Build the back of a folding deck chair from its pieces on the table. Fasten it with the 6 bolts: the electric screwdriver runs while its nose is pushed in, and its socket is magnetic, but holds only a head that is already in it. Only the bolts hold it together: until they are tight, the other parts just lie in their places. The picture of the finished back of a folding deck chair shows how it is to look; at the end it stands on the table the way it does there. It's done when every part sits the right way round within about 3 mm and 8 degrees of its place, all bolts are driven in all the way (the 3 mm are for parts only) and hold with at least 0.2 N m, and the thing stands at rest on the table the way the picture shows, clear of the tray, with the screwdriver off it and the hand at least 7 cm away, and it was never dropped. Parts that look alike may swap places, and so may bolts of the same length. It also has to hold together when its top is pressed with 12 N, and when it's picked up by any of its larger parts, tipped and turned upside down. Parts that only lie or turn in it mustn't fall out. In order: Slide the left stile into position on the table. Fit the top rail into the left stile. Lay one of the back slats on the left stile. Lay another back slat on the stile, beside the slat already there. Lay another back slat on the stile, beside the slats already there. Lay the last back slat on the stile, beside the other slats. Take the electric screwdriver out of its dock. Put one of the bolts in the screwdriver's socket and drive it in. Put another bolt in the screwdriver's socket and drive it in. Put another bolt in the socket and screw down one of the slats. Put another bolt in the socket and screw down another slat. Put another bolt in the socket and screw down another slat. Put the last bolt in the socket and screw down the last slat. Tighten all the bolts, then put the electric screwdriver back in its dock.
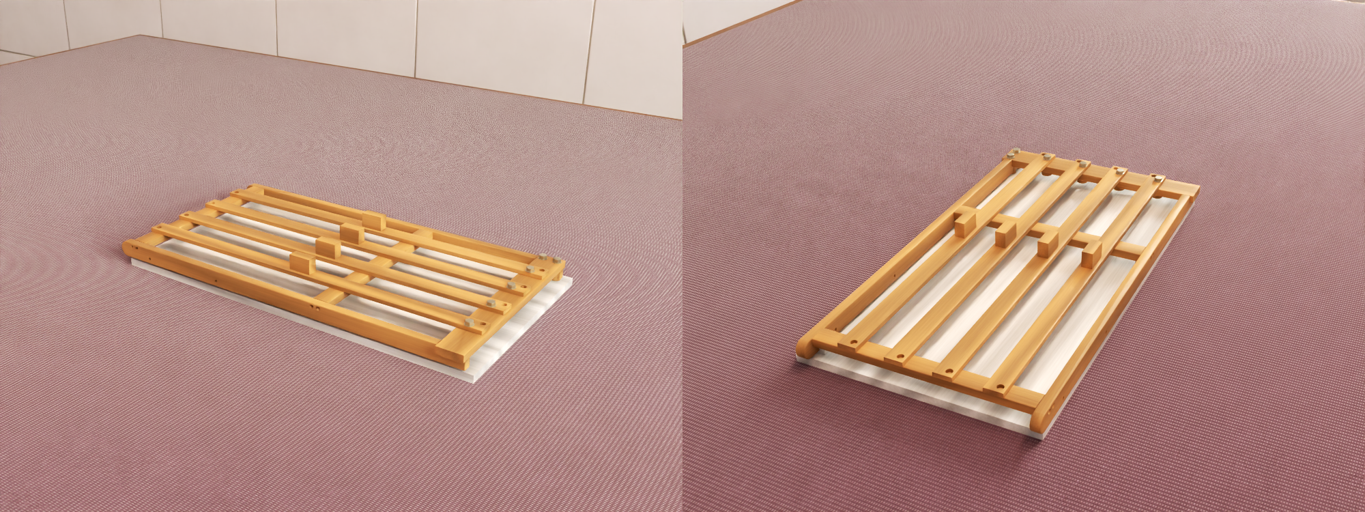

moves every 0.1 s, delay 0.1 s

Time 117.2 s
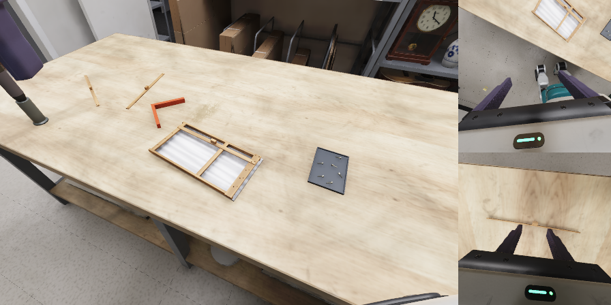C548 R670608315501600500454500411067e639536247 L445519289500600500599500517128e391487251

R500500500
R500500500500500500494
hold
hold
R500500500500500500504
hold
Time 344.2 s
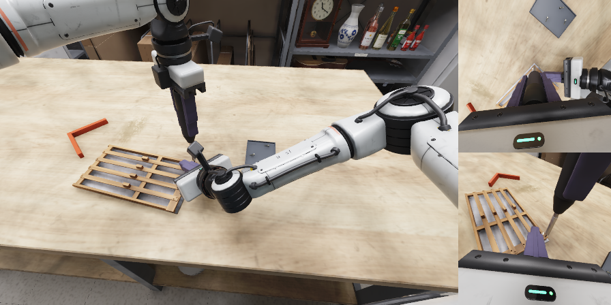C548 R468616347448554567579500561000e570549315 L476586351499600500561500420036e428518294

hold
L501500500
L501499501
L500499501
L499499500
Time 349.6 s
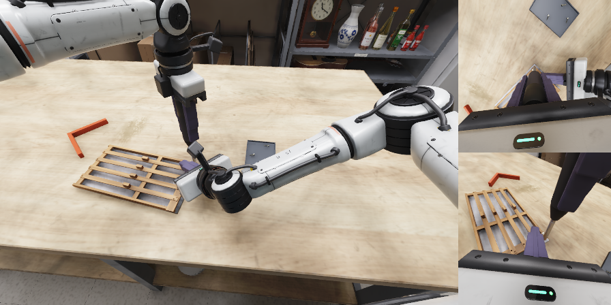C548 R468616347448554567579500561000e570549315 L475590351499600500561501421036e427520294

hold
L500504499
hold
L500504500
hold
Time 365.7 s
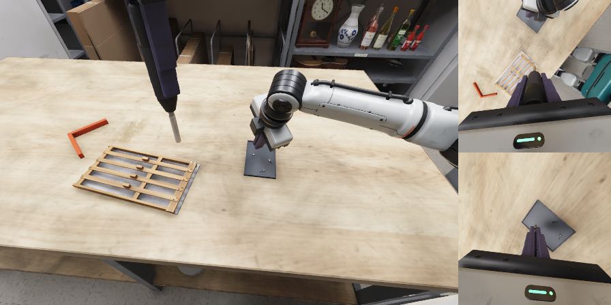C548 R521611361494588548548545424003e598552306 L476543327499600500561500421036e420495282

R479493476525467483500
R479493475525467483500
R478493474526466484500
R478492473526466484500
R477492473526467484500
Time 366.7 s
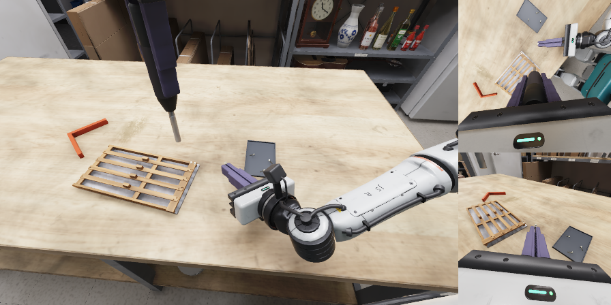C548 R498604334449538577585507553003e600553304 L476543327499600500561500421036e420495282

R484498510504494498500
R489499512501498499500
R494500508
R497499504e496497503
hold
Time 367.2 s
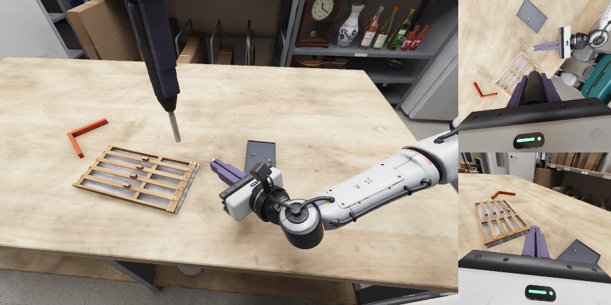C548 R491603338443535574579500561003e597550306 L476543327499600500561500421036e420495282

hold
hold
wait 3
L503501502
L507505504
L514513509
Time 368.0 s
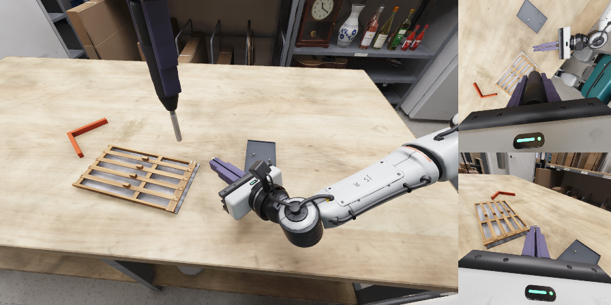C548 R491603338443535574580500561003e597550307 L477544328500600500561500421036e421496282

L520521513
L525527516e522510512
L527528517
L524526515
L519524513
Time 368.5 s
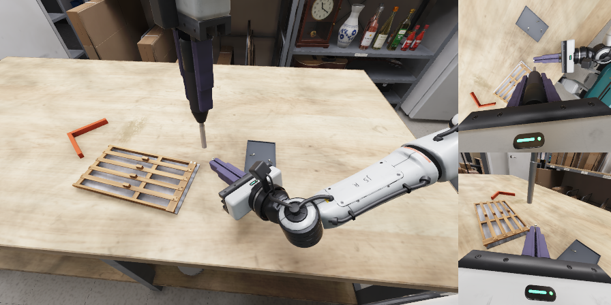C548 R491604338443535574580500561003e597550307 L490558336499600499561500421036e433503289

L511517507
L504509502
L500503500
L499500500
hold
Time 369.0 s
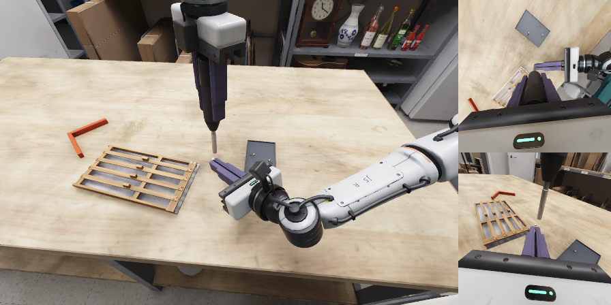C548 R491603338443535574580500561003e597550307 L492564338499600500561500421036e436506291

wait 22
L500500500
L499503499
L498506499
L498508499
L498508499e496500500
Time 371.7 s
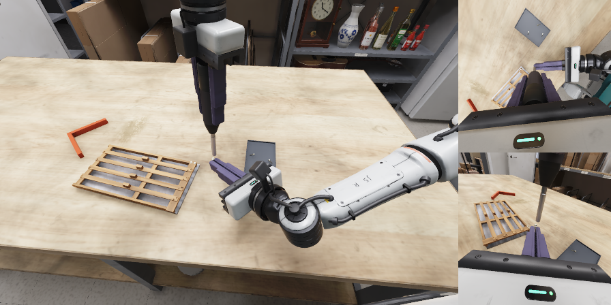C548 R491603338443535574580500561003e597550307 L492567338499600500561500420036e434507291

L498506500
L499504500
L499504500
L500503500
R500498500501500501500 L500502500
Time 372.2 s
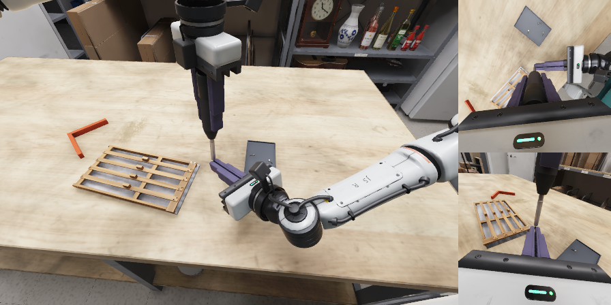C548 R491604338443535574580500561003e597550307 L491570338499600500561500421036e433508291

R500499500505500503509 L500502499
R499498501509500507500 L500502500
R498498502511500509500 L500503499
R499497502512500509500 L501503499
R499498501512500509500 L500503499
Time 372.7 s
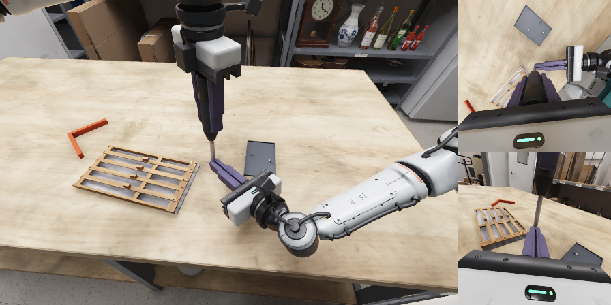C548 R491604338441520578580500561003e597557305 L491571338499600500561501421036e433508291

R498497501512500509500 L500503499
R499497501509500506500 L500503499
R500497500504500503500 L500503498
L500503499
hold
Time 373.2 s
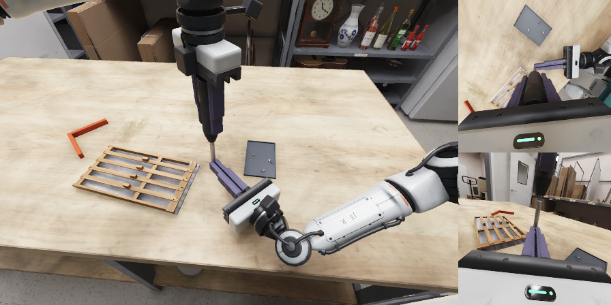C548 R491604338440504580580500561003e596565302 L491572338500600501561501421036e432509291

R499497500501500501509 L500499500
L500496500
hold
L500499500
hold
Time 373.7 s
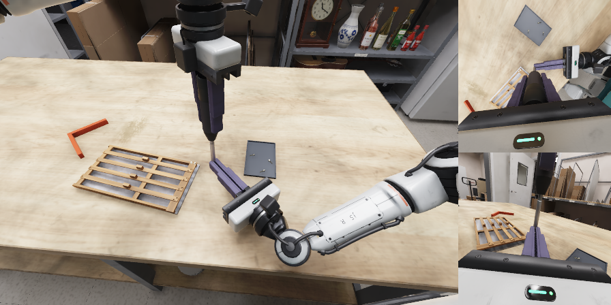C548 R491604338440503580580500560003e595565302 L491571338499600500561500421036e433508291

hold
hold
R500499500
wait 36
R500499500501500500514
R500500500500500500510
hold
hold
hold
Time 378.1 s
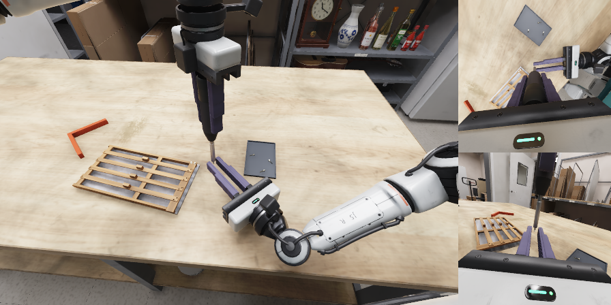C548 R491604339440503580580500560013e595565302 L491572338499600500561500420036e433509291

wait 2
R501501499 L500497500
R502501498 L500494499
R502501496 L500491499
R503501495500500500497 L500489500
R501502496499500499509 L496492502
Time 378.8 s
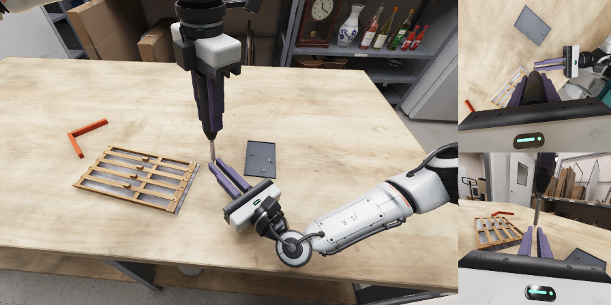C548 R491604338440503580580500560013e596565302 L491570338499600500561500421036e433508291

R495503498497500497500e495496505 L489498505
R485504499493500494497 L479505507
R477507497488500491500 L472512508e480504498
R472509496485500489500 L470516508
R470510495484500488500 L470517507
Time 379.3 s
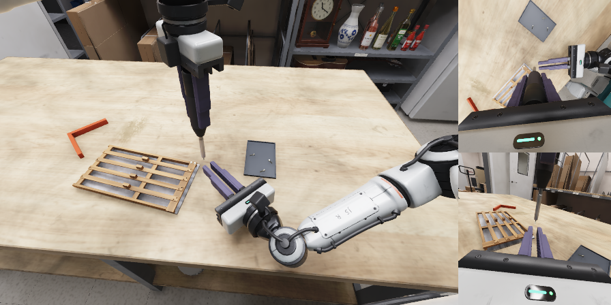C548 R484607336441520578580500560002e588562307 L481572341500600500561500421036e425510290

R469510495484500487497 L476517506
R469510496483500487500 L485517503
R472510501486500490500e465481513 L492516502
R476509510492500494500 L496514501
R482509513496500497500 L497510501e498502500
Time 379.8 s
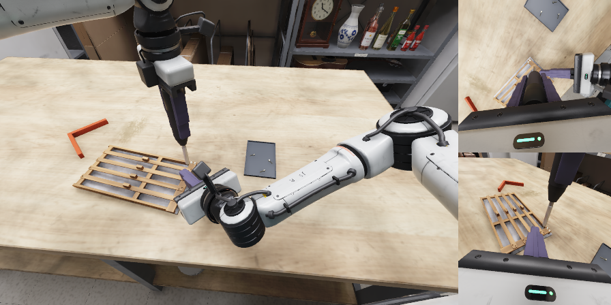C548 R469612335448550569580500560000e573555313 L472581343499600500561500420036e420514290

R490509509 L498506500
R497509504 L499502500
R500508502
R500506500 L500499500
R500504500
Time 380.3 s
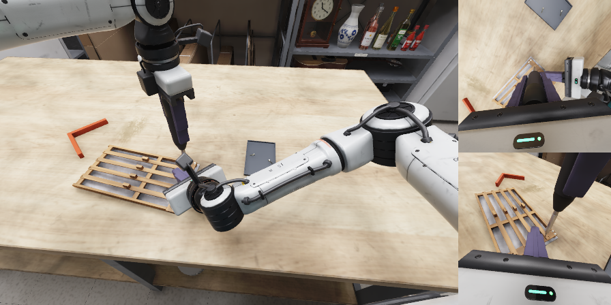C548 R464617340449554567580500560000e567556314 L471585344499600500561500421036e419515290

hold
hold
R501504499
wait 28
L501500500
L501501500
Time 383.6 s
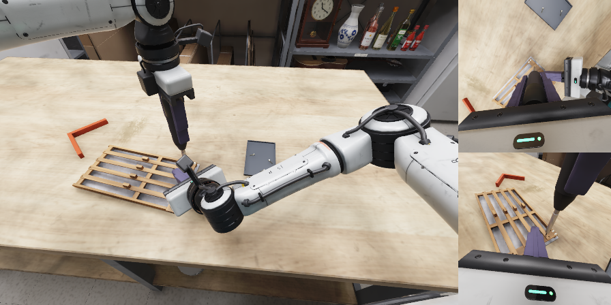C548 R464617340449553568580500560000e567556314 L471585344499600500561500421036e419515291

L500502500
L500502500
L501501500
L501500500
hold
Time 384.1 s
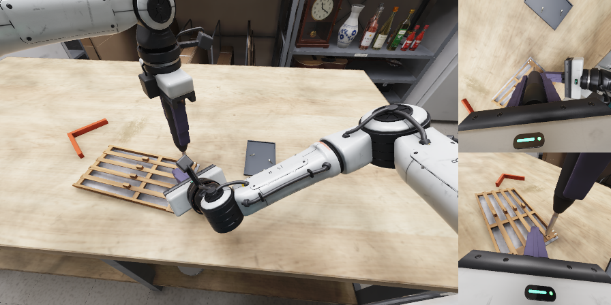C548 R464617340449553568580500560000e567556314 L472586344499600500561500420036e419516291

L500500501
L499500501
L498499500
L499498499
L500499499
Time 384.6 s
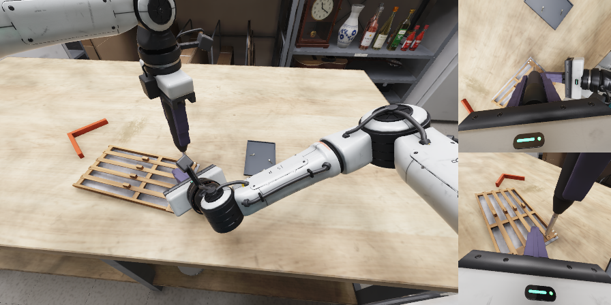C548 R464617340449553568580500560000e567556314 L471587344500600500561500421036e418516291

hold
L501500500
hold
hold
hold
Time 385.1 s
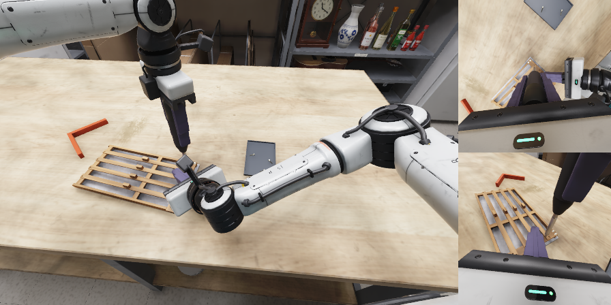C548 R464617340449553568580500560000e567556314 L472587343499600500561500420036e419516291

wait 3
L500499500
L500500500
L500501501
L499502501
L499502500
L500502499
L501502499
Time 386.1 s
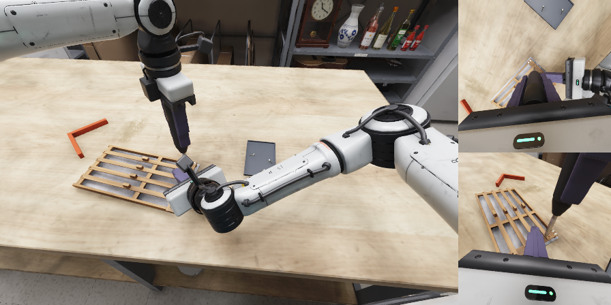C548 R464617340449553568580500560000e567556314 L471588344500600500561500420036e418517291

L501503499
hold
L500503499
L499503499
hold
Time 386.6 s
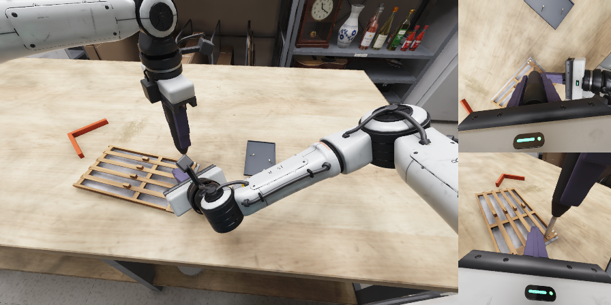C548 R464617340449553568580500560000e567556314 L472589343499600501561501421036e418517291

hold
hold
L500503500
L500503501
hold
L500503499
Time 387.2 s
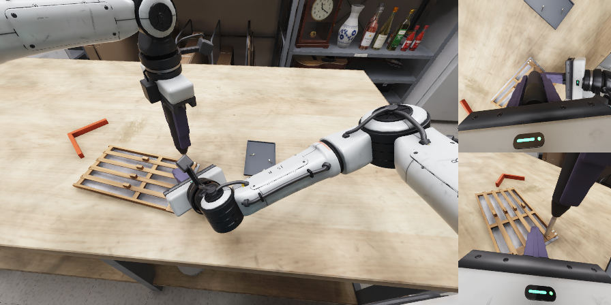C548 R464617340449553568580500560000e567556314 L471589344499600500561501420036e418517291

L500504499
hold
hold
hold
hold
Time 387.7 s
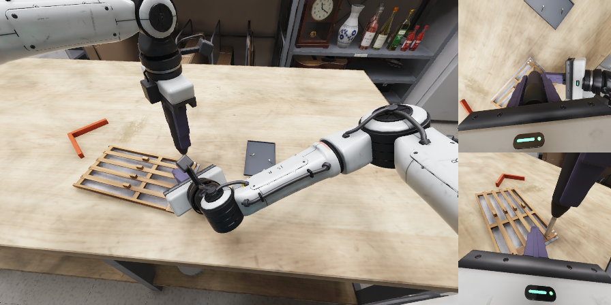C548 R464617340449553568580500560000e567556314 L472589344499600500561501421036e418517291

hold
L500504499
hold
hold
hold
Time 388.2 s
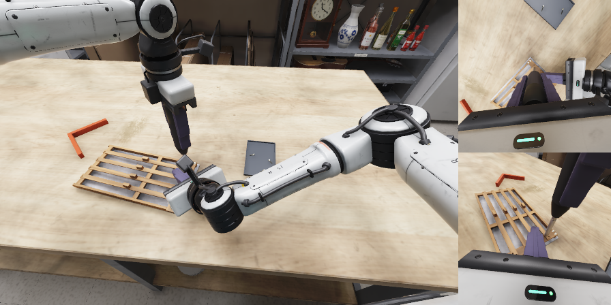C548 R464617340449553568580500560000e567556314 L472589343499600501561501421036e418517291

hold
L500504500
hold
hold
hold
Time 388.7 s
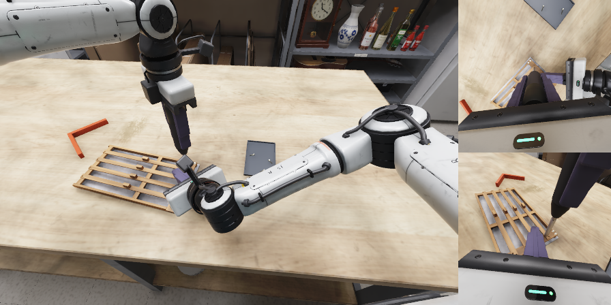C548 R464617340449553568580500560000e567556314 L472589344499600500561501421036e418518291

hold
hold
L500504499
hold
hold
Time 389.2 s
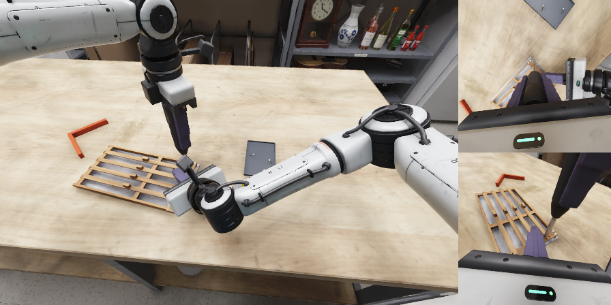C548 R464617340449553568580500560000e567556314 L472589344499600501561501421036e418518291

L499504500
hold
hold
hold
hold
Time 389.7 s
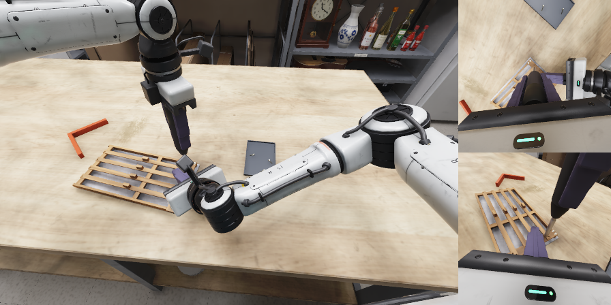C548 R464617340449553568580500560000e567556314 L471590344499600500561501421036e418518291

L500504499
hold
hold
hold
hold
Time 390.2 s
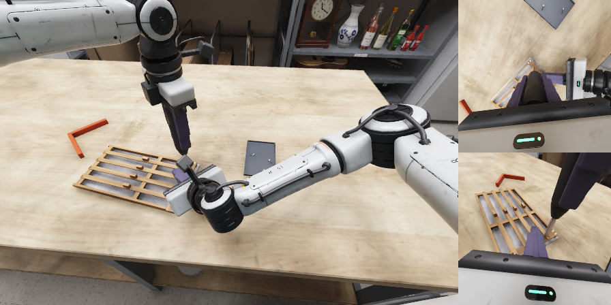C548 R464617340449553568580500560000e567556314 L472590343499600501561501421036e418518291

L499504500
hold
L500504500
hold
hold
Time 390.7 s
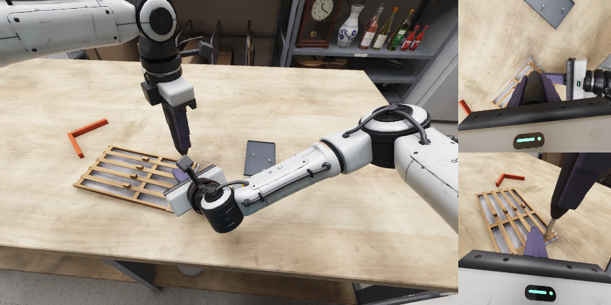C548 R464617340449553568580500560000e567556314 L472590344499600500561501421036e418518291

hold
hold
L500504500
hold
L500504500
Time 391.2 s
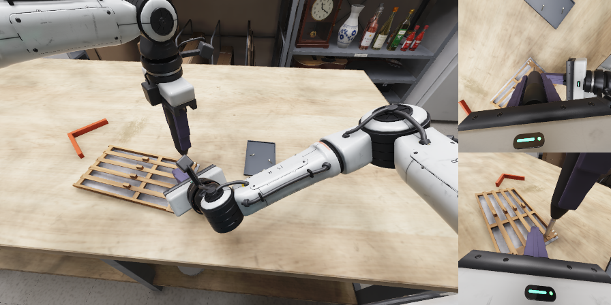C548 R464617340449553568580500560000e567556314 L471590344499600500561501421036e418518291

hold
hold
hold
hold
hold
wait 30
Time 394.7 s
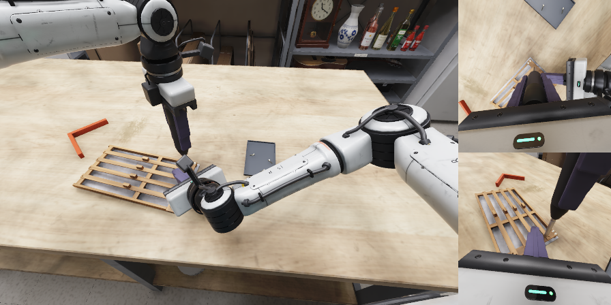C548 R464617340449553568580500560000e567556314 L472590344499600500561501421036e418518291

hold
hold
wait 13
L500502500
L500500500
L499497500
